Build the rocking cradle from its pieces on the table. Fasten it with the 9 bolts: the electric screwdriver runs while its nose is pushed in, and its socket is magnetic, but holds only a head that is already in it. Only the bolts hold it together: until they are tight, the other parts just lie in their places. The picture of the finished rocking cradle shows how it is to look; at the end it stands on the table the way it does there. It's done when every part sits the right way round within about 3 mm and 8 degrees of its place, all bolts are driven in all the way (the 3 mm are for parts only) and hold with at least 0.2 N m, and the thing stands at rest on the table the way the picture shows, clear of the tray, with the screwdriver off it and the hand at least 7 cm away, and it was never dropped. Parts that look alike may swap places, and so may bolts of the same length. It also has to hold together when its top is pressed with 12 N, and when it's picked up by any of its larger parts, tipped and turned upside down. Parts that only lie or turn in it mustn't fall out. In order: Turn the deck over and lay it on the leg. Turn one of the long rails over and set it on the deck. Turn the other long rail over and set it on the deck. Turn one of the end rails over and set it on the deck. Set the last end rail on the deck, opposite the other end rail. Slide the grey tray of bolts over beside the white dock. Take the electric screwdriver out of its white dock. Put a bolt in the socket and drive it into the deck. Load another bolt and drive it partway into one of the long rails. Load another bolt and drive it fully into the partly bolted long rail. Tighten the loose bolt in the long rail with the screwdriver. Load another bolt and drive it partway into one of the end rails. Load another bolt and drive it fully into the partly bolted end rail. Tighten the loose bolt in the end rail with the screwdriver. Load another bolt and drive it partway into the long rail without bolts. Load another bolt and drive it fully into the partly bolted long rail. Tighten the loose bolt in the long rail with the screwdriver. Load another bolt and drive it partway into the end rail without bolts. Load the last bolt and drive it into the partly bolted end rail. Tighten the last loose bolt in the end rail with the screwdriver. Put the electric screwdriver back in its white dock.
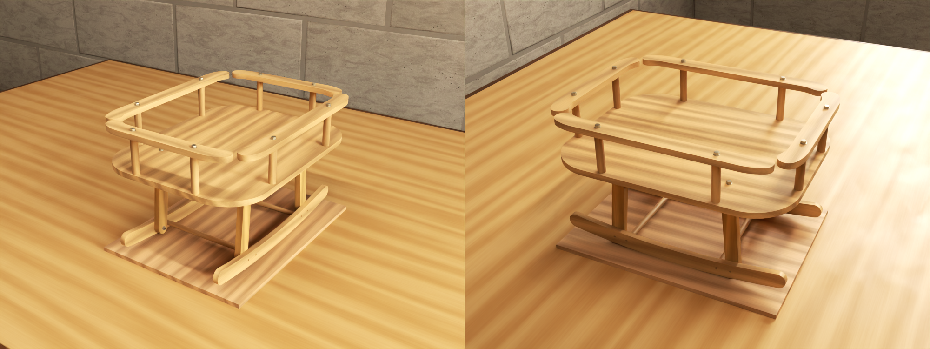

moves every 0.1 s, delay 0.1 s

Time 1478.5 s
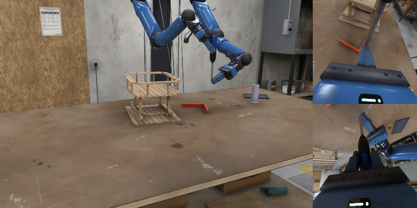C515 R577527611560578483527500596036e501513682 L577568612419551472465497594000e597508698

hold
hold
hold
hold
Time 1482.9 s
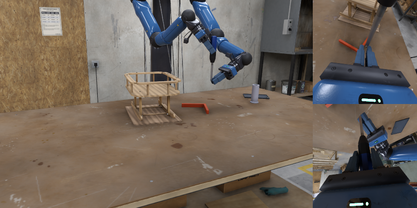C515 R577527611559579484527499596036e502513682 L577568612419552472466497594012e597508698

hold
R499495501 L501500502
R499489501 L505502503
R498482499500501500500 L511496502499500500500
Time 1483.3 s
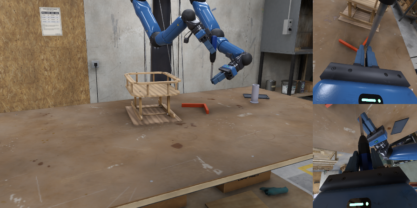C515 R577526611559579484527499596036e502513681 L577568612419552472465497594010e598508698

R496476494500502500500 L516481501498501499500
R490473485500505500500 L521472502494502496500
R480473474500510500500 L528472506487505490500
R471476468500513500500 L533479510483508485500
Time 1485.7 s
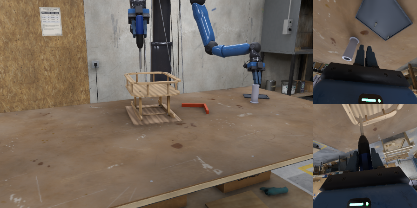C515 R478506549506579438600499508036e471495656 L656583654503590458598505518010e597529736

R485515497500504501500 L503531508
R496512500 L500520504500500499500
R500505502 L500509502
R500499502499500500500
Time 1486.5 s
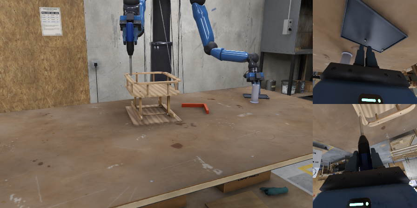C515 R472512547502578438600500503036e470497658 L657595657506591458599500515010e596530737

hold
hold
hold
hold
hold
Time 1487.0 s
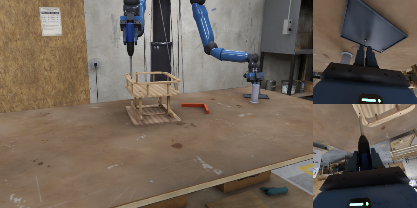C515 R472513547502578438600500503036e470497658 L657595657506591458599500515010e596530737

hold
hold
hold
hold
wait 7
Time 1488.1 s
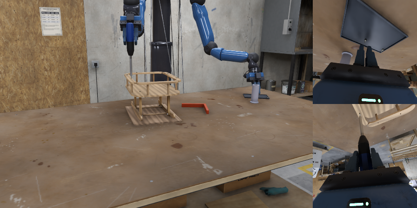C515 R472513547502578438600500503036e470497658 L657595657506591458599500515010e596530737

hold
hold
hold
hold
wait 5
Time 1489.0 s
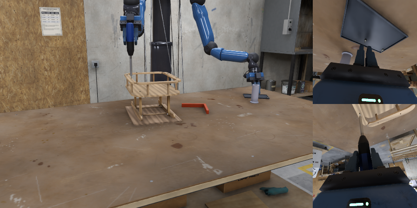C515 R472513547502578438600500503036e470497658 L657595657506591458599500515010e596530737

hold
hold
hold
hold
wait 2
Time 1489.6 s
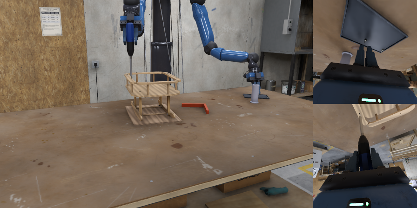C515 R472513547502578438600500503036e470497658 L657595657506591458599500515010e596530737

hold
hold
hold
hold
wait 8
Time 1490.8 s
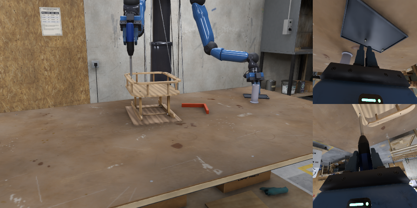C515 R472513547502578438600500503036e470497658 L657595657506591458599500515010e596530737

hold
hold
hold
hold
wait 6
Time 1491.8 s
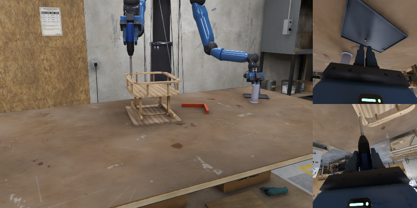C515 R472513547502578438600500503036e470497658 L657595657506591458599500515010e596530737

hold
hold
hold
hold
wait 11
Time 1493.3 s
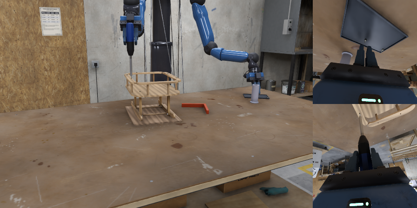C515 R472513547502578438600500503036e470497658 L657595657506591458599500515010e596530737

hold
hold
hold
hold
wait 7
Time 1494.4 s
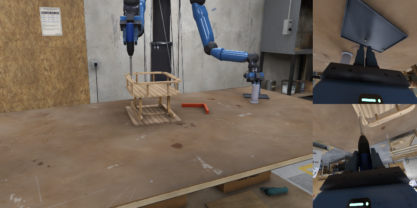C515 R472513547502578438600500503036e470497658 L657595657506591458599500515010e596530737

hold
hold
hold
hold
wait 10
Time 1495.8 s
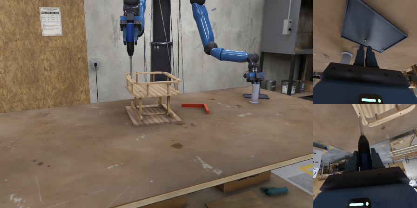C515 R472513547502578438600500503036e470497658 L657595657506591458599500515010e596530737

hold
hold
hold
hold
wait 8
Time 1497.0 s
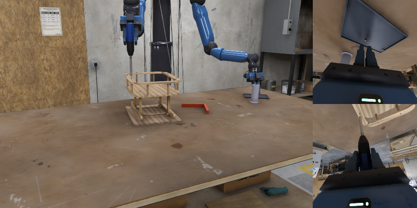C515 R472513547502578438600500503036e470497658 L657595657506591458599500515010e596530737

hold
hold
hold
hold
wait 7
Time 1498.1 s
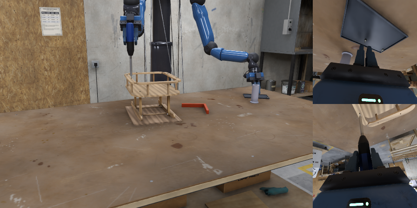C515 R472513547502578438600500503036e470497658 L657595657506591458599500515010e596530737

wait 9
L498501500
R500499501 L497504499500501500500
R500500502 L498506500
R500501502 L500505500500501499500
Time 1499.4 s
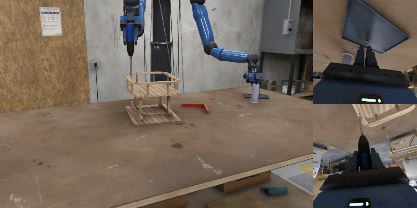C515 R472513547502578438600500503036e470498658 L656597657505591458599500514010e596530736

L500505500
R500500501 L500504500
R499500501 L501502500
R499500501 L501501501
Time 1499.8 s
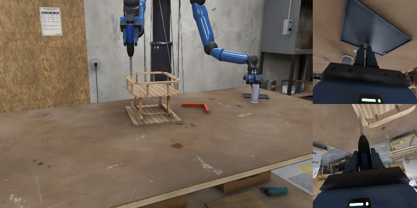C515 R472514547502578438600500503036e470498658 L656599656506591458599500513010e596529736

R500500501 L500501501
R500500501 L500502501
R500500501
R500501500
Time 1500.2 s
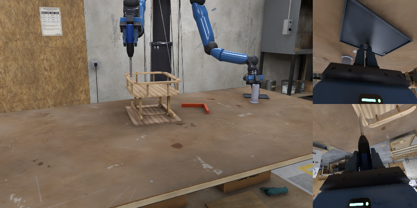C515 R472514548502578438600500503036e470498658 L657599657506591458599500513010e596529736

hold
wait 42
R500500500
R501499501
R501498501
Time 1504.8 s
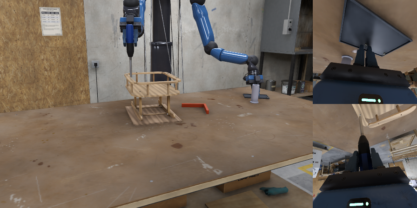C515 R472514548502578438600500503036e470498658 L657599657506591458599500513010e597529736

R501496500
R500496500
hold
R500498501
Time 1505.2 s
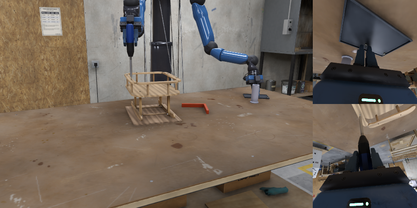C515 R472514548502579438600500503036e470498658 L657599657506591458599500513010e596529736

R500499500
R500500501
R500500501
R501500501
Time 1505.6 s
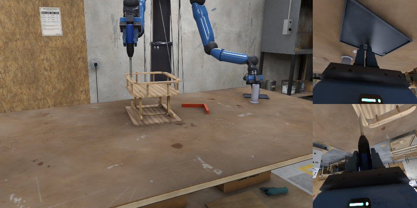C515 R472514548502578438600500503036e470498658 L657599657506591458599500513010e596529736

R501501501
hold
hold
hold
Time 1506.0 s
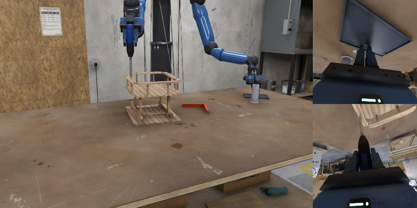C515 R472514548501578437600500503036e470499658 L657599657506591458599500513010e596529736

hold
hold
hold
hold
R500501500
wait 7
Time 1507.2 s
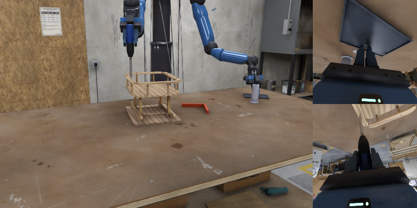C515 R472514548502578437600500503036e470499659 L657599657506591458599500513010e597529736

hold
hold
hold
hold
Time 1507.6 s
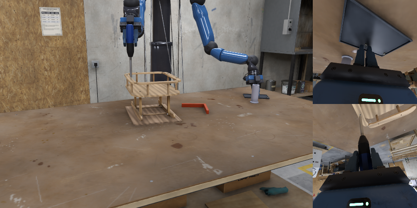C515 R472514548502578437600500503036e470499659 L657599657506591458599500513010e597529736

hold
hold
hold
hold
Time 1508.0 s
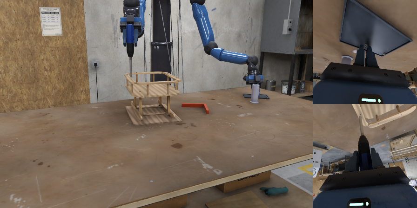C515 R472514548502578437600500503036e470499659 L657599657506591458599500513010e597529736

hold
hold
hold
hold
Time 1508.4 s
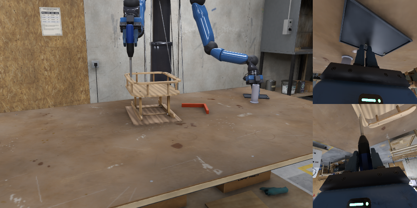C515 R472514548502578438600500503036e470499658 L657599657506591458599500513010e596529736

hold
hold
hold
hold
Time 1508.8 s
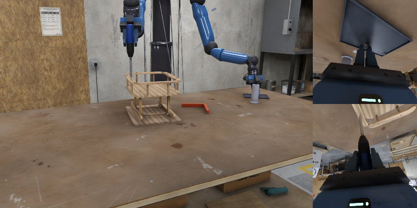C515 R472514548502578438600500503036e470499658 L657599657506591458599500513010e596529736

hold
hold
hold
hold
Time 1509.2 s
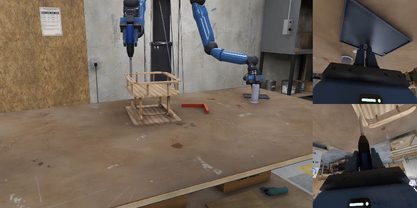C515 R472514548502578438600500503036e470499658 L657599657506591458599500513010e596529736

hold
hold
hold
hold
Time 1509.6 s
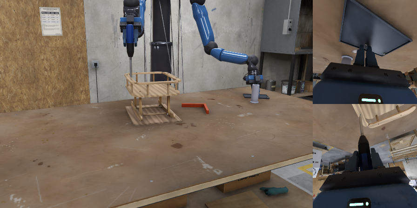C515 R472514548502578438600500503036e470499658 L657599657506591458599500513010e596529736

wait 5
R500500499
R500499499
R500497500
hold
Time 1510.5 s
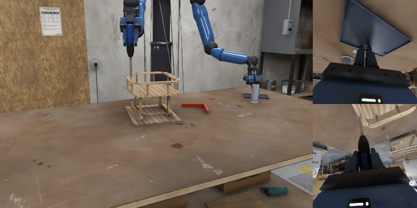C515 R472514548502578438600500503036e470498658 L657599657506591458599500513010e596529736

R501497500
hold
R501498500
hold
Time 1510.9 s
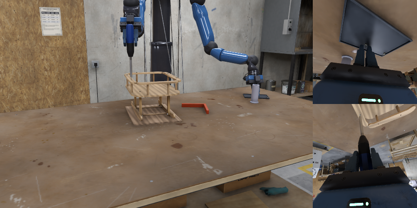C515 R472514548502578438600500503036e470498658 L657599657506591458599500513010e596529736

R500500501
R500500501
R500501501
hold
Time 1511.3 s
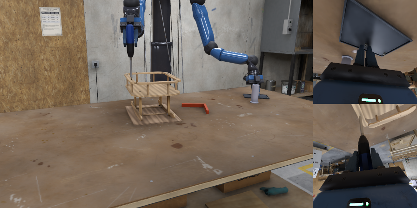C515 R472515548502578438600500503036e470498658 L657599657506591458599500513010e596529736

hold
hold
hold
hold
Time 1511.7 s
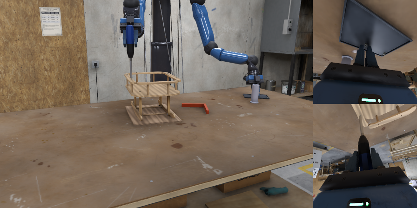C515 R472515548502578438600500503036e470499658 L657599657506591458599500513010e596529736

hold
hold
hold
hold
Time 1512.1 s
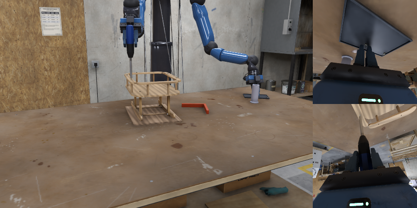C515 R472515547502578438600500503036e470499658 L657599657506591458599500513010e596529736

hold
hold
hold
hold
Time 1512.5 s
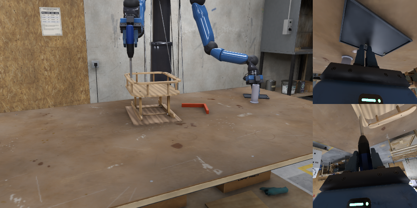C515 R472515547502578438600500503036e470499658 L657599657506591458599500513010e596529736

hold
hold
hold
hold
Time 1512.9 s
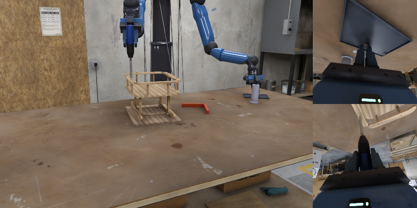C515 R472515547502578438600500503036e470499658 L657599657506591458599500513010e596529736

hold
hold
hold
hold
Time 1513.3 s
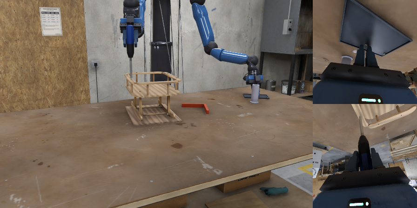C515 R472515547502578438600500503036e470499658 L657599657506591458599500513010e596529736

hold
hold
hold
hold
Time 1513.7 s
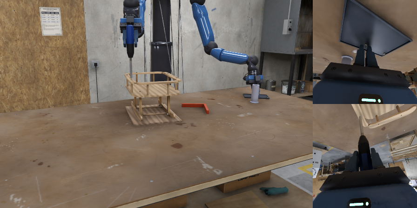C515 R472515547502578438600500503036e470499658 L657599657506591458599500513010e596529736

hold
hold
hold
hold
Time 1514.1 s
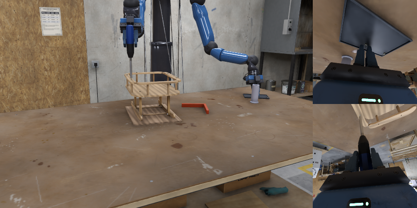C515 R472515547502578438600500503036e470499658 L657599657506591458599500513010e596529736

hold
hold
hold
hold
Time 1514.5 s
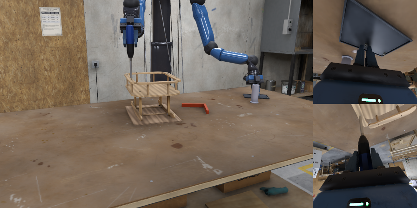C515 R472515547502578438600500503036e470499658 L657599657506591458599500513010e596529736

hold
hold
hold
hold
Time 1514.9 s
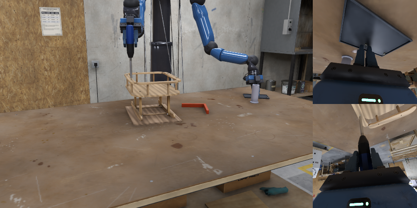C515 R472515547502578438600500503036e470499658 L657599657506591458599500513010e596529736

hold
hold
hold
hold
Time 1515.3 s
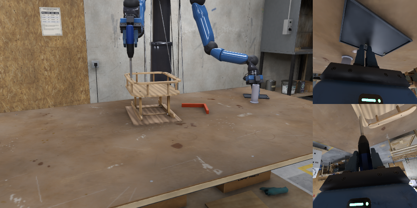C515 R472515547502578438600500503036e470499658 L657599657506591458599500513010e596529736

hold
hold
hold
hold
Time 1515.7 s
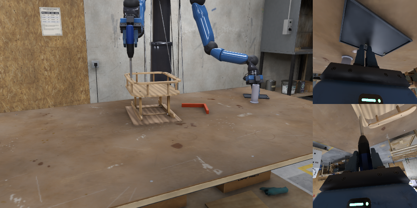C515 R472515547502578438600500503036e470499658 L657599657506591458599500513010e596529736

hold
hold
L500501501500500500490
R501499501
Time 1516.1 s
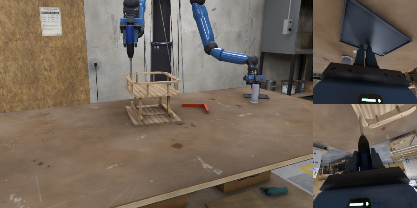C515 R472515548502578438600500503036e470499658 L657599657506591458599500513010e596529736

R501500501
R500500502
R500500502 L501501500
R500500501
